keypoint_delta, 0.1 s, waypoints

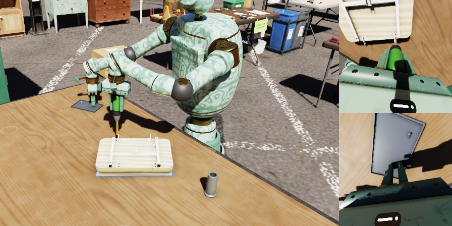R -371 827 1650, 0 100 0, -17 0 98, 14. L -188 656 1273, 0 100 0, -98 0 22, 33. Base. Camera 849, 3 47 88, 100 -6 0

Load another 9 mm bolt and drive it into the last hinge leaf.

R494500498500500500500500500 L500498500509501499490501502 B500500500
